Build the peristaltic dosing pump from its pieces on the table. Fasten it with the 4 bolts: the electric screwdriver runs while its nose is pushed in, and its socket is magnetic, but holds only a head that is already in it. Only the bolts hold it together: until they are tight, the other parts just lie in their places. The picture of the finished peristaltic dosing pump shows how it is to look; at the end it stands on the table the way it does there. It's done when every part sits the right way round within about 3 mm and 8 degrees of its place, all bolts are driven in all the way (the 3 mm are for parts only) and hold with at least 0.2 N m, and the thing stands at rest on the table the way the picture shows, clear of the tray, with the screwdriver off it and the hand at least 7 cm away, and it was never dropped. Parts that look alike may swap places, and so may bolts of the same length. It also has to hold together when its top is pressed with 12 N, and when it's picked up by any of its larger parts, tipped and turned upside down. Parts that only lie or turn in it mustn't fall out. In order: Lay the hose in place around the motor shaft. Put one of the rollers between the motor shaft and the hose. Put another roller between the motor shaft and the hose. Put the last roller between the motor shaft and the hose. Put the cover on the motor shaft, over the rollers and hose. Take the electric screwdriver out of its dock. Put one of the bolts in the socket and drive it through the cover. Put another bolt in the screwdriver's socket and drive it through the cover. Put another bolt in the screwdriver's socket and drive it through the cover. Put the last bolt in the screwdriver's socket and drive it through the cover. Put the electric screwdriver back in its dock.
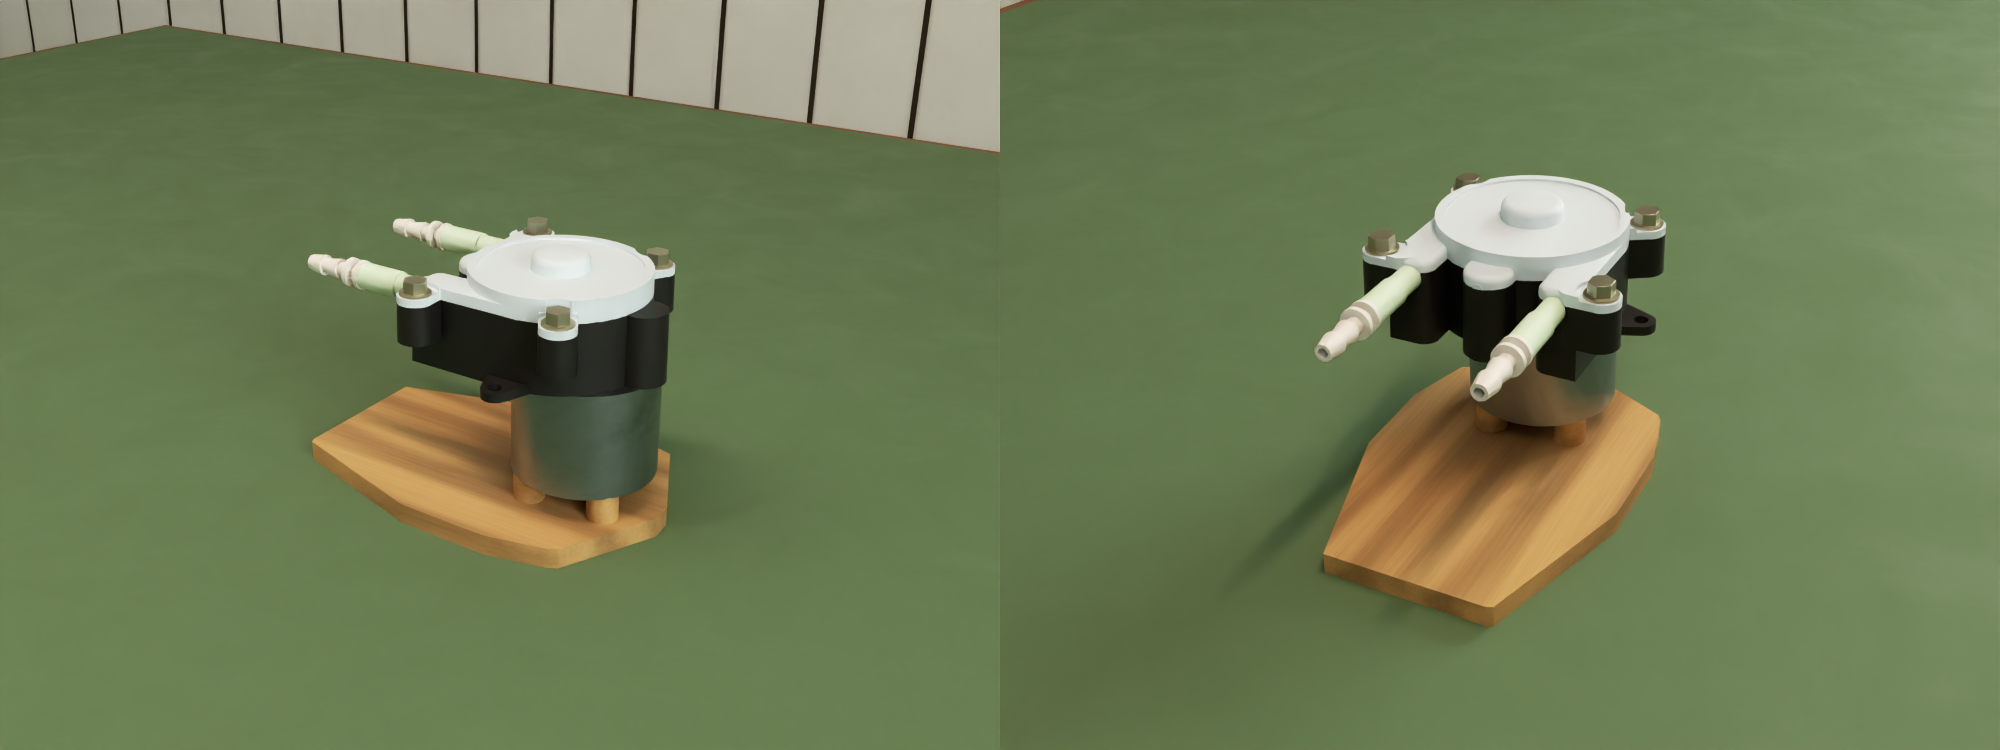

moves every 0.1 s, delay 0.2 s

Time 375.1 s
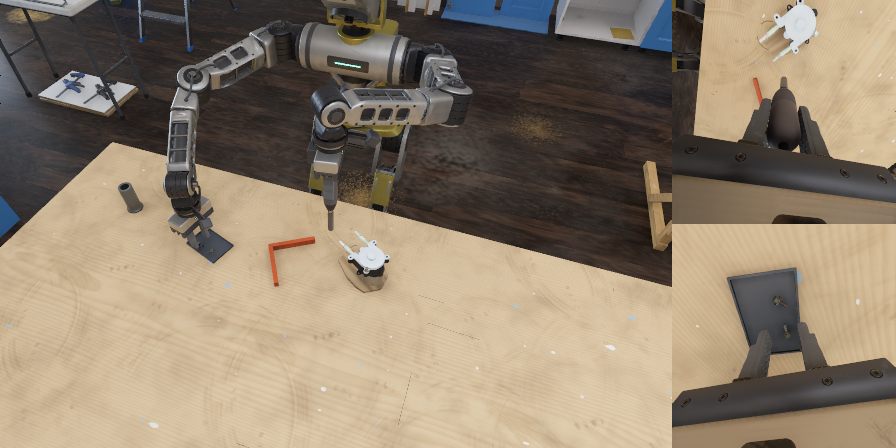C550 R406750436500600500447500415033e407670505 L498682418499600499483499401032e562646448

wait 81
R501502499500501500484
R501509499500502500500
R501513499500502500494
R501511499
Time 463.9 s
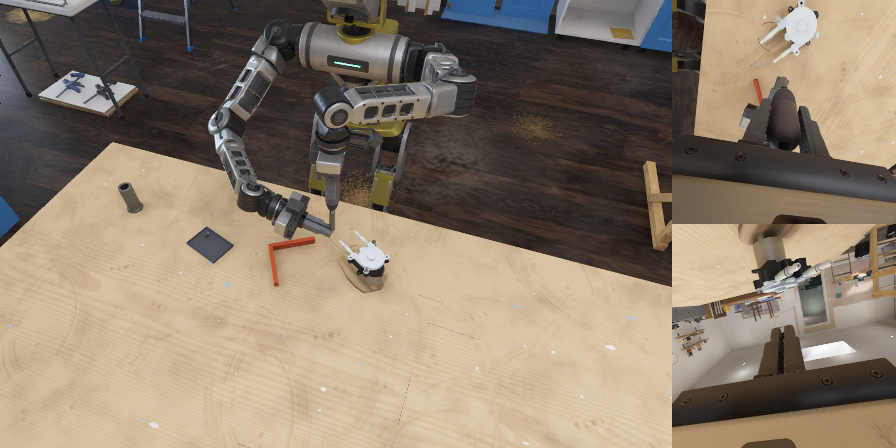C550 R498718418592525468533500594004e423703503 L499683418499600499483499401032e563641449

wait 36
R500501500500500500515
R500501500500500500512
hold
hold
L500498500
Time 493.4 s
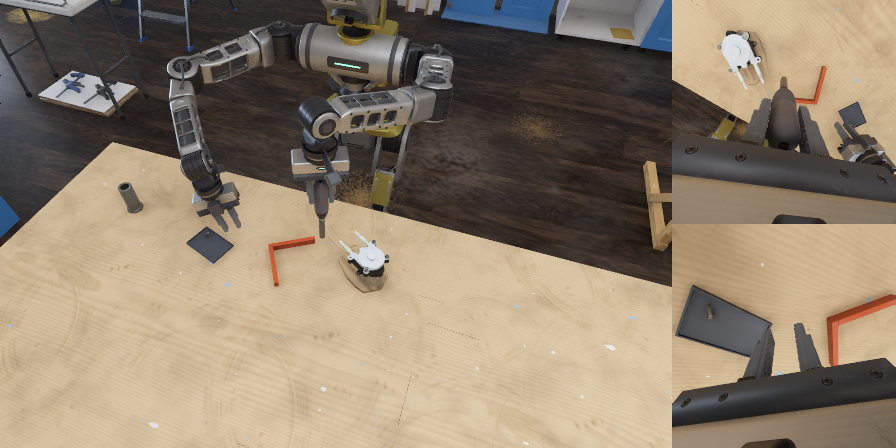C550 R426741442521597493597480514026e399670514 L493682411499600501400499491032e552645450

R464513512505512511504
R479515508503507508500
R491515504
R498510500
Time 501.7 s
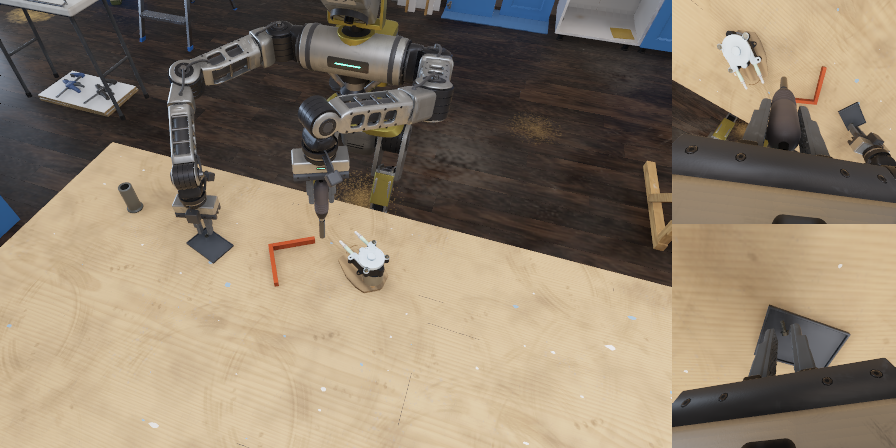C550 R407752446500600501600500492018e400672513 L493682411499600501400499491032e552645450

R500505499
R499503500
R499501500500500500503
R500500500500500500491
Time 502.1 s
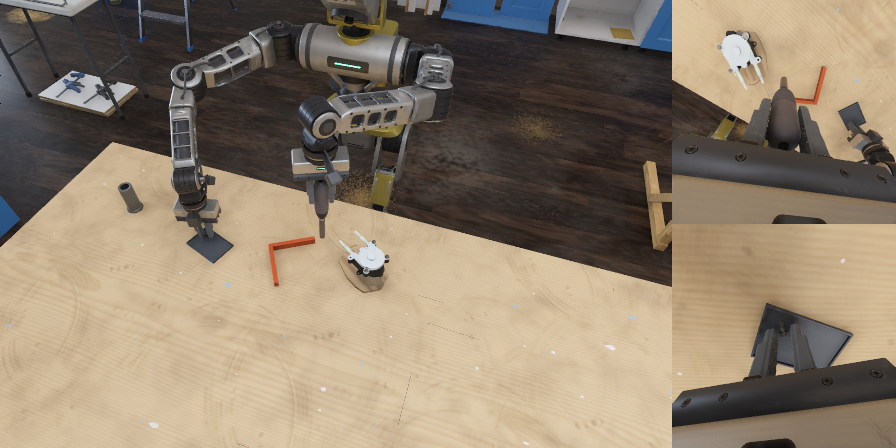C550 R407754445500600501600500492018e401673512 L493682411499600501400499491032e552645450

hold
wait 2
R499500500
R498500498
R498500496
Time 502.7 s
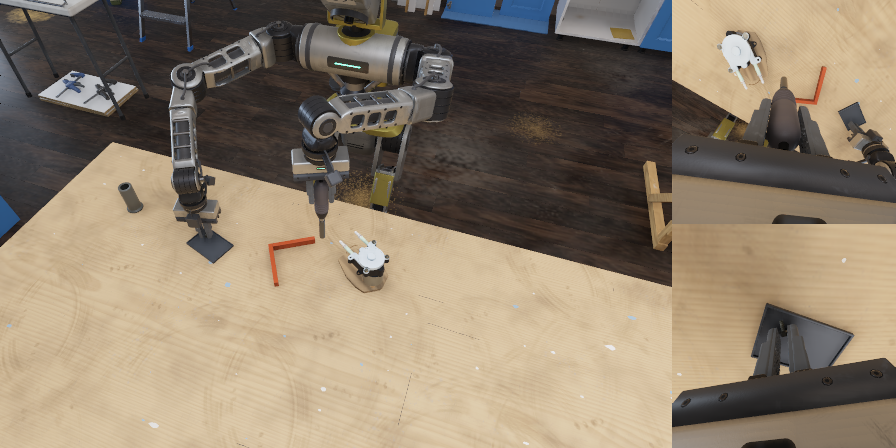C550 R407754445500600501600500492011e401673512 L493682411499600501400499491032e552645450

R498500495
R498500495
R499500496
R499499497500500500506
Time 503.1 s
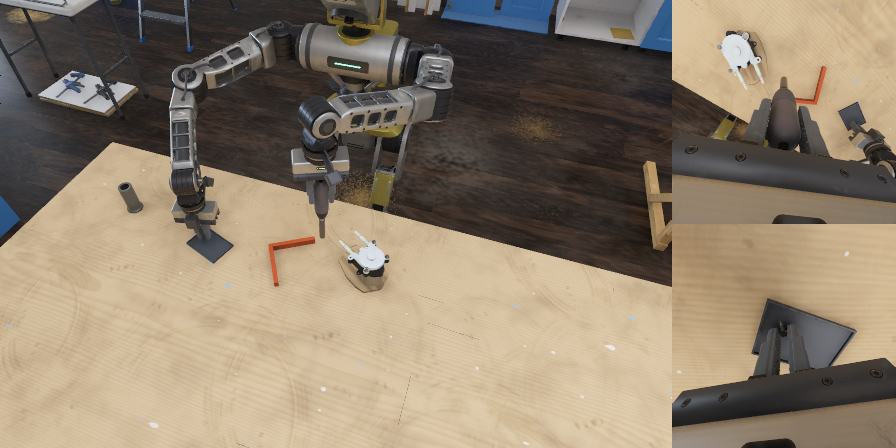C550 R406754443500600501600500492011e403674510 L493682411499600501400499491032e552645450

hold
hold
hold
hold
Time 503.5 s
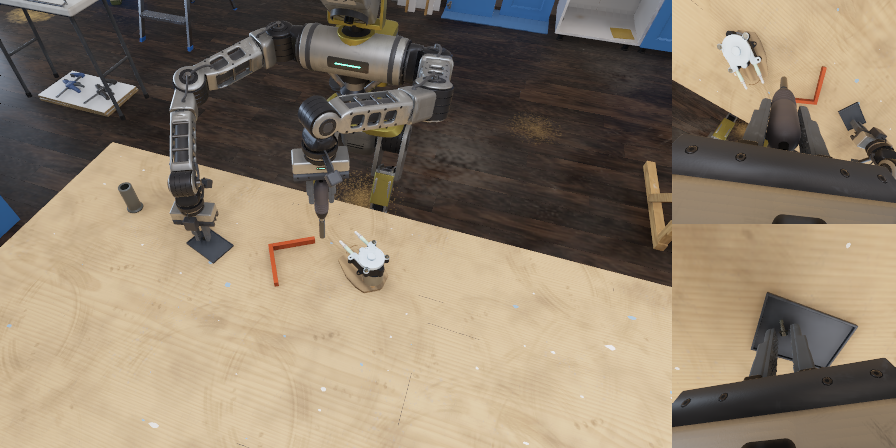C550 R406754442500600501600500492017e403674510 L493682411499600501400499491032e552645450

R500497500
R500494501
R500492504
R500491508500500500511
R501493509
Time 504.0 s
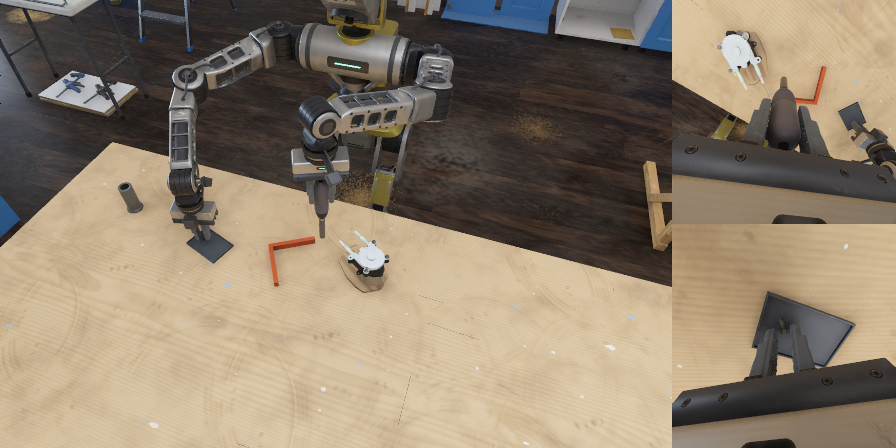C550 R406752442500600501600500492017e403673510 L493682411499600501400499491032e552645450

R501496507
R501499505
hold
hold
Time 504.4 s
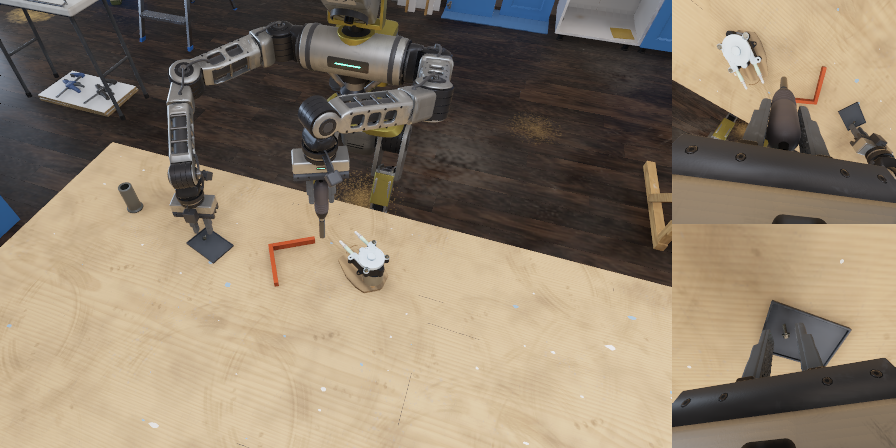C550 R406750446500600501600500492028e400671513 L493682411499600501400499491032e552645450

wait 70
R500501500500500500486
R500506501500501500500
R501510501500502500493
R501511501
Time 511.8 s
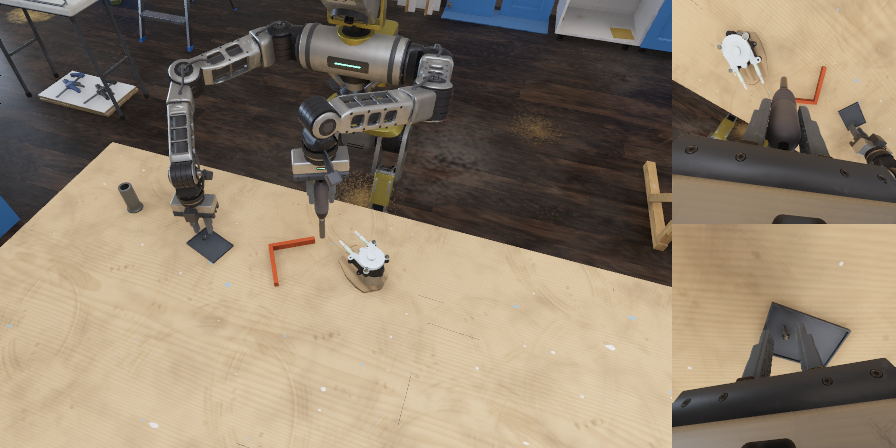C550 R406750446500600501600500492014e400672514 L493682411499600501400499491032e552645450

R500508500
R499506500
R500504500
R500502500
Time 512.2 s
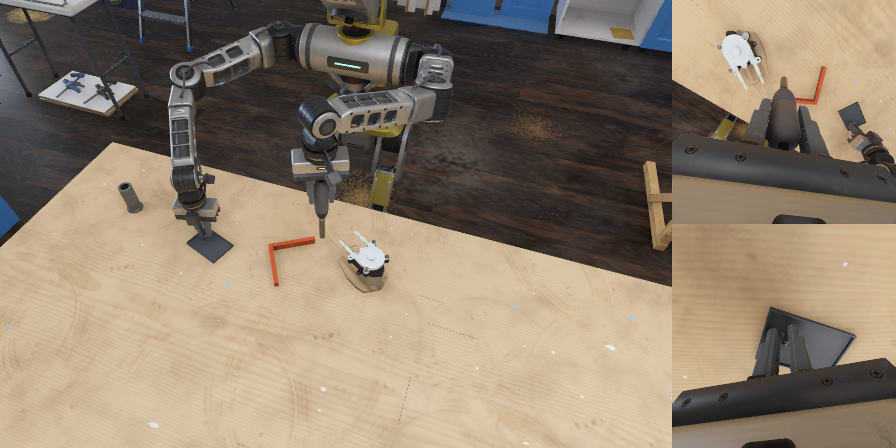C550 R407754446500600501599500490013e400673513 L493682411499600501400499491032e552645450

R500501500
R500500500500500500488
R500500500
hold
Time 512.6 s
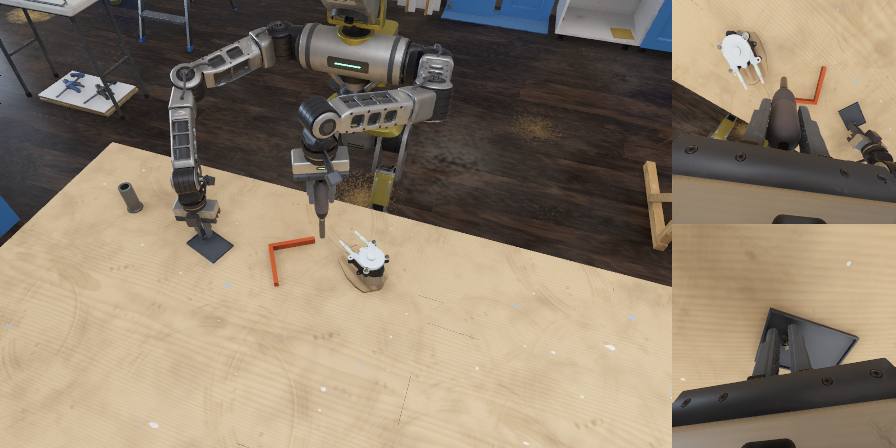C550 R406755446500600501599500490013e401674513 L493682411499600501400499491032e552645450

hold
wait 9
R500497500
R500489500
R504482498498499498500
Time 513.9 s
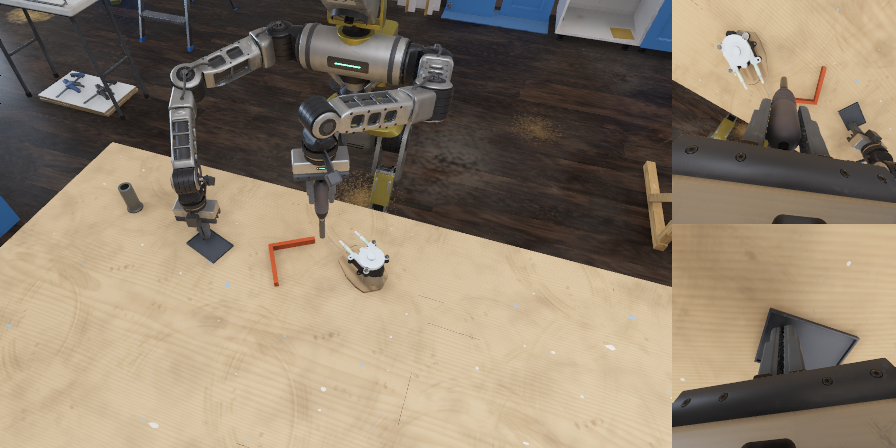C550 R406755446500600501599500490004e401674513 L493682411499600501400499491032e552645450

R517479493495493493500e496490505
R532480488491488488500
R546484482486484485500
R553487479483481483500
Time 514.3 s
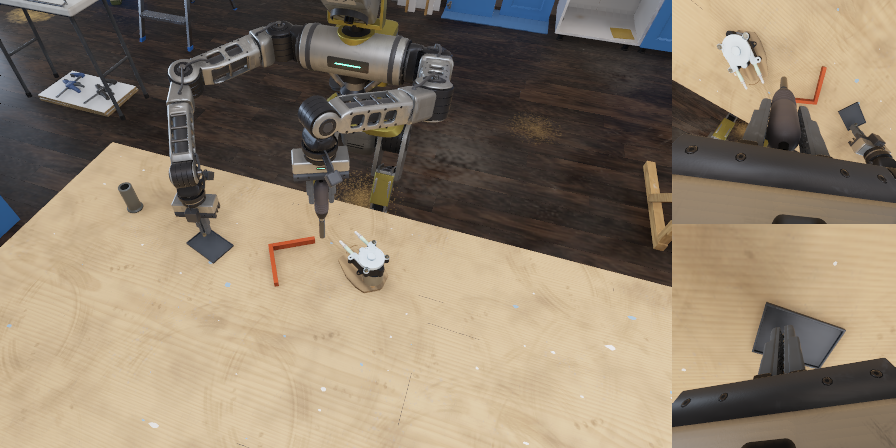C550 R409749445504600497600496494004e399671514 L493682411499600501400499491032e552644450

R555486478481480482500
R555485478479481483500
R554484479478482484500
R553483480477483485500
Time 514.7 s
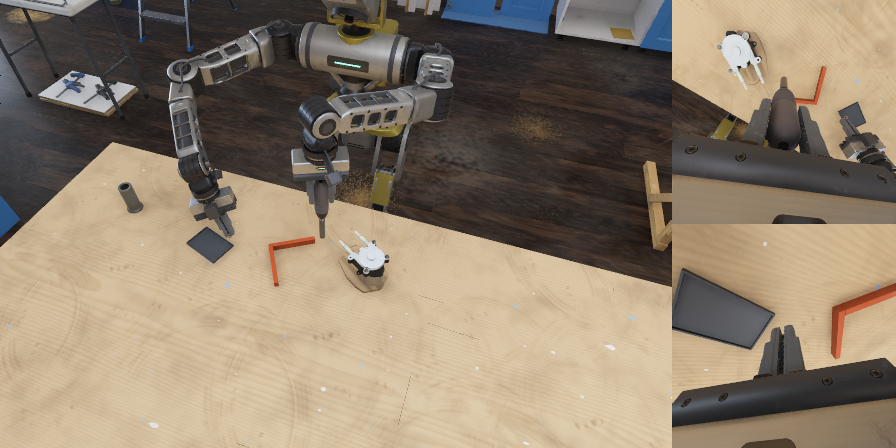C550 R431743436530593479594475524004e399674516 L493682411499600501400499491032e552644450

R553484479475484486500
R553484478473486487500
R553484480473487487500
R553484482472488488500
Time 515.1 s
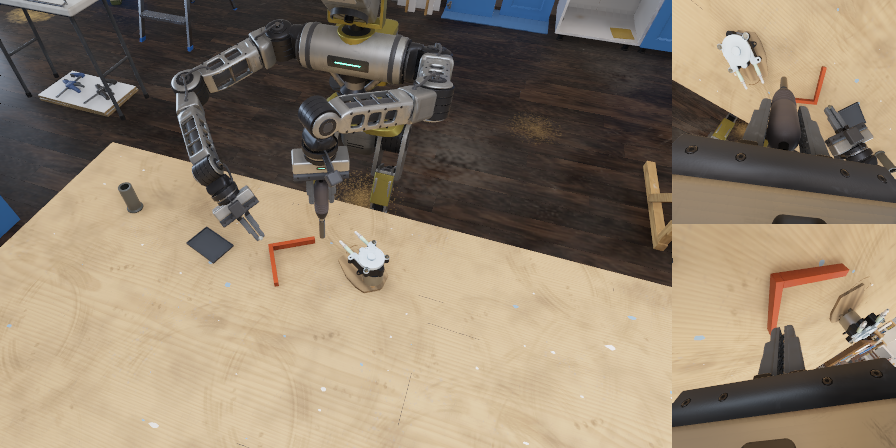C550 R453736427556573462577470556004e400682516 L493682411499600501400499491032e552644450

R553485483471490489500
R551485483472492490500
R543488484478495493500
R535492486486498495500
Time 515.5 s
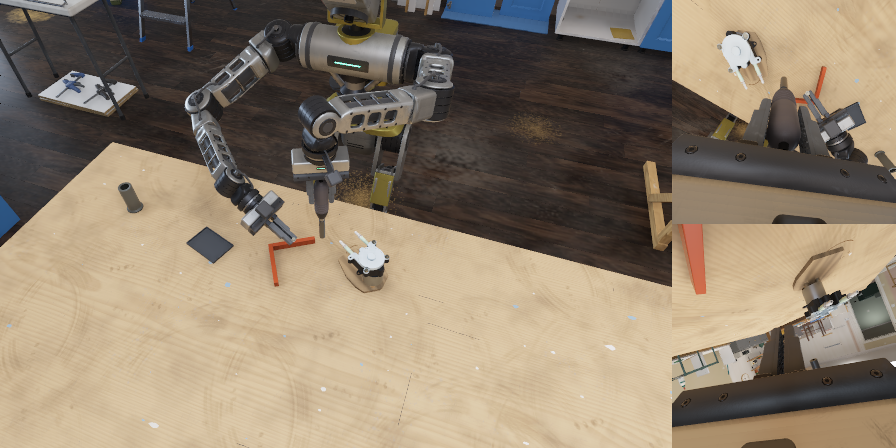C550 R479728418576539449559488580004e411701512 L493682411499600501400499491032e552644450

R524496489493499497500
R515499493
R506500496
R502500499500500501500
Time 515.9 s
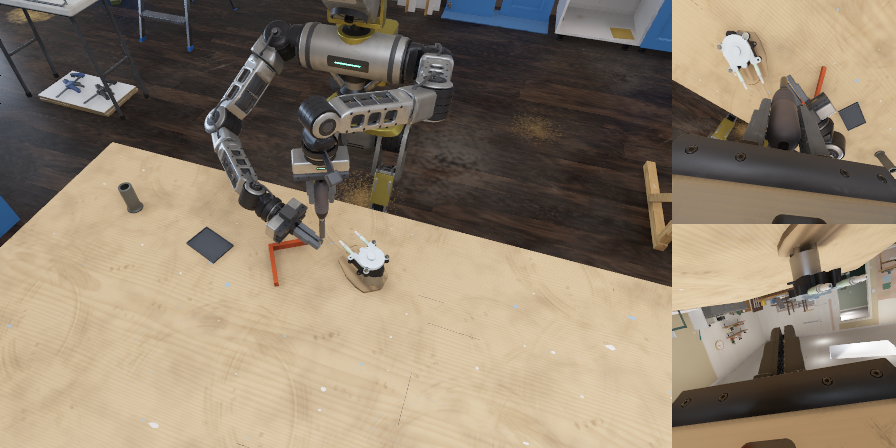C550 R492725413580525446556499583004e419706509 L493682411499600501400499491032e552644450

hold
hold
hold
hold
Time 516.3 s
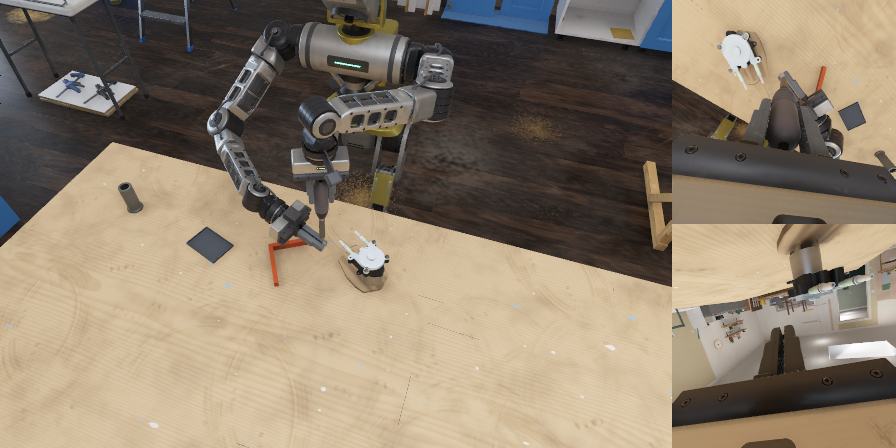C550 R493725412580525446556500583004e420706508 L493682411499600501400499491032e552644450

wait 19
R498497500
R496495499
R497492499
R499492499
R500492500
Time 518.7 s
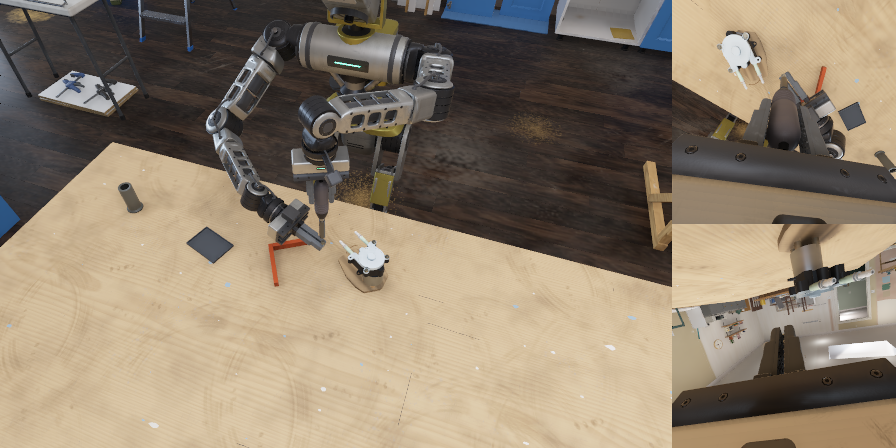C550 R492724412580525446556500583004e420706508 L493682411499600501400499491032e552644450

R500492500e495493498
R500494500
R500496500
R501497501
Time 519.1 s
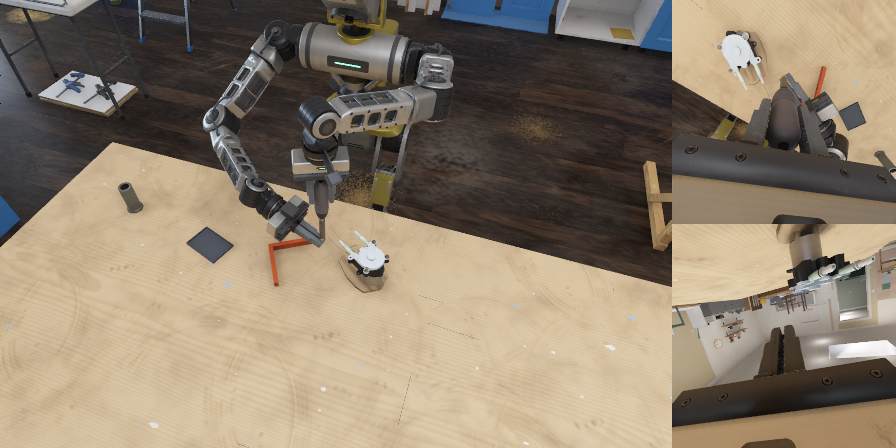C550 R492720412580525446556500583004e418703507 L493682411499600501400499491032e552644450

R501497501
R501497500
R500496500
R500495500
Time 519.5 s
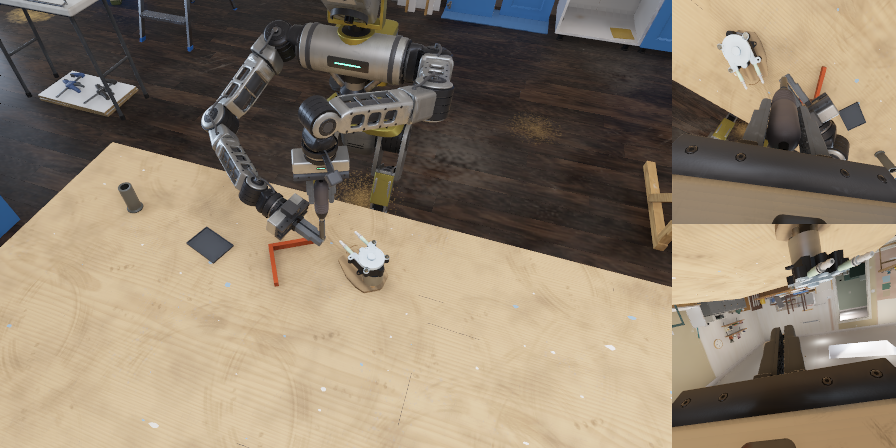C550 R493719412580525446556500583004e418702507 L493682411499600501400499491032e552644450

R500494500
R500494500499500499500
R500494500
R500494500
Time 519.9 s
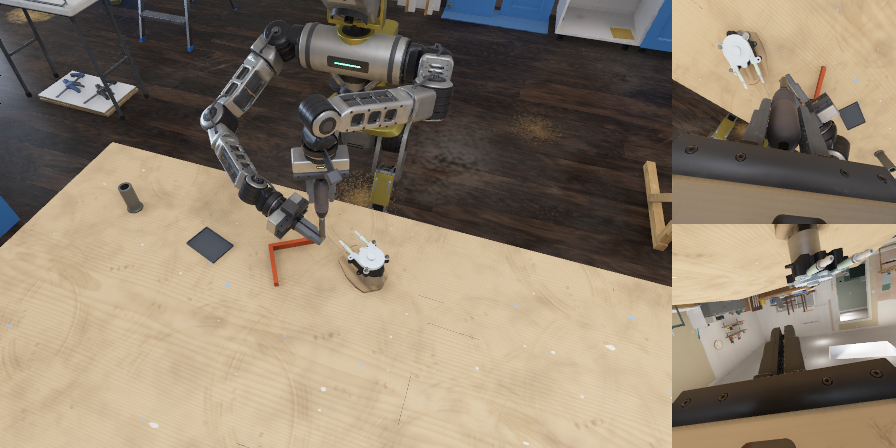C550 R493718412580526446556500583004e417701507 L493682412499600501400499491032e552644450

R501495499
R501496499
hold
R500499500
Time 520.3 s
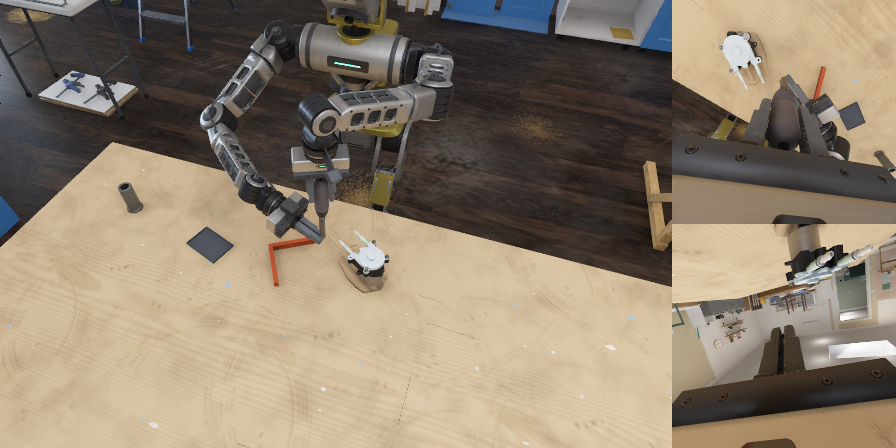C550 R493717412580525446556500583003e417701507 L493682411499600500400499491032e552644450

R500500500
R500502501
R500503501
R500503501
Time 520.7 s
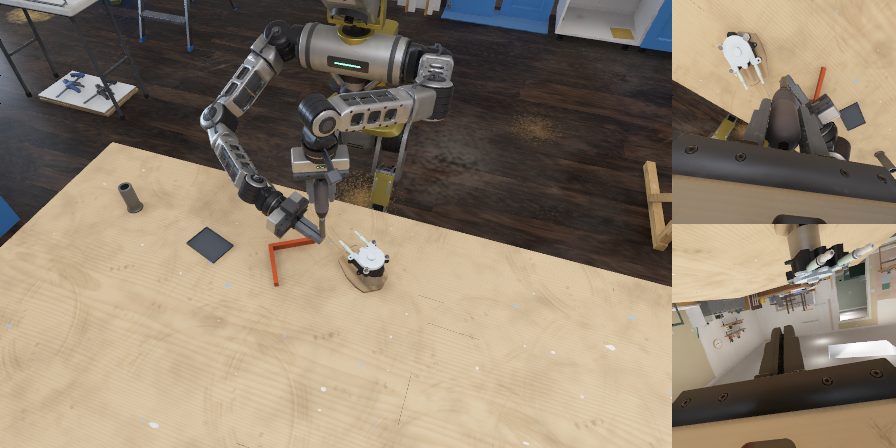C550 R493717412580525446556500583003e417701507 L493682411499600500400499491032e552644450

hold
hold
hold
hold
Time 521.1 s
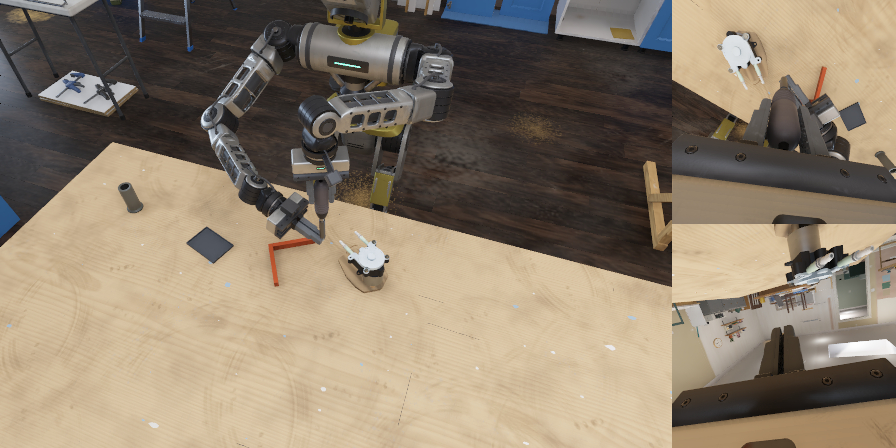C550 R493718412580524446556500583003e417702507 L493682411499600501400499491032e552644450

R500501500
L500499500500500501500
hold
hold
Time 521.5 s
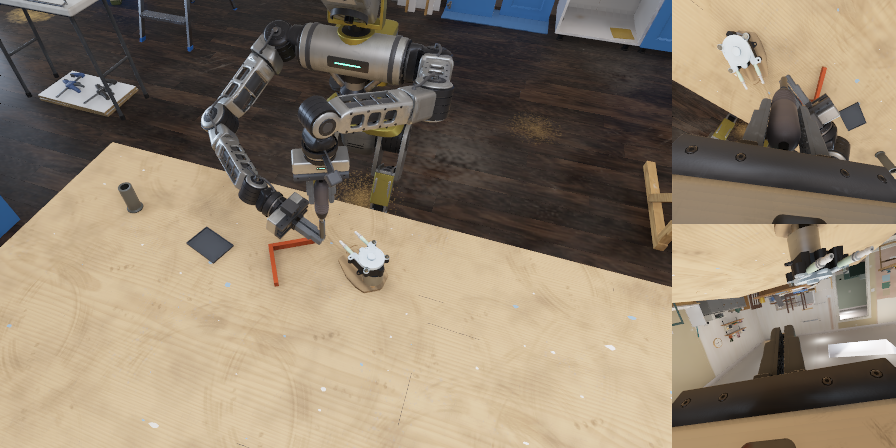C550 R493718412580524446556500583004e417702507 L493682411499600501400499491032e552644450

hold
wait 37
R500501500500500500514
R500501500500500500512
hold
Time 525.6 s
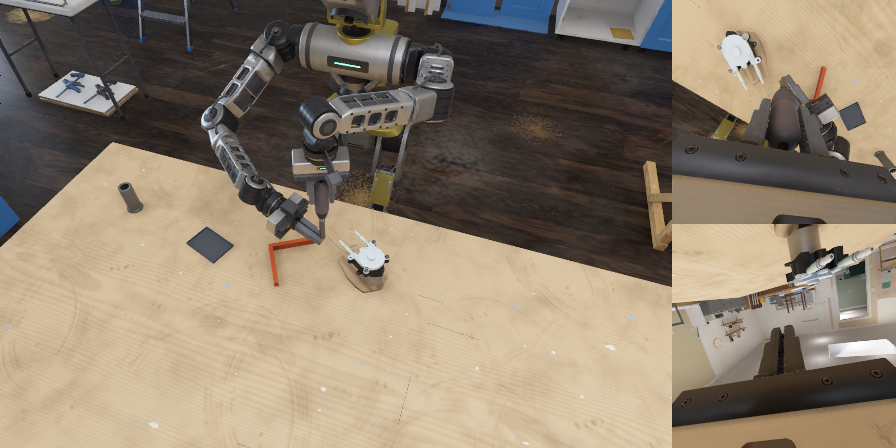C550 R493718412580524446556500583004e417702507 L493683411499600501400499491032e552644450

hold
R500500500 L501498501
R501503500 L501493501
R503506501502501499500 L503491500501500500500
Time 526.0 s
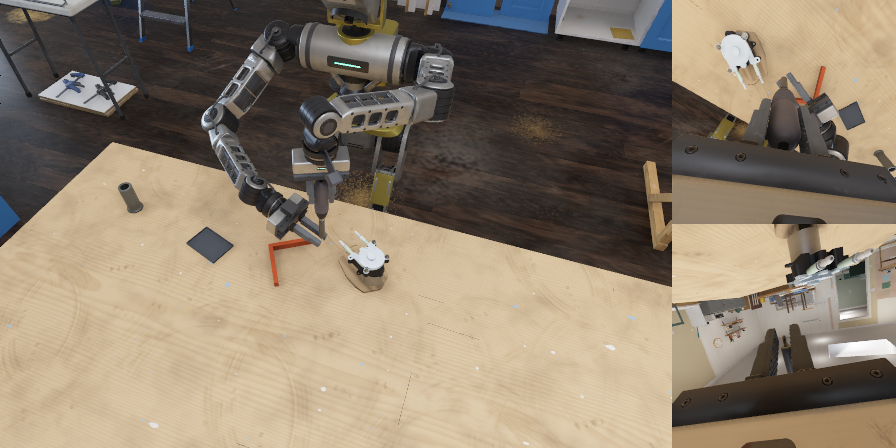C550 R493719412580524446556500583016e418702507 L493682411498600501400498491032e552644450

R506505503506503497500 L510495497502500502500
R510501506512506494500 L520504494504500503500
R517494507519510491500 L531517489506500505500
R522489509522513488500 L535525487508500506500
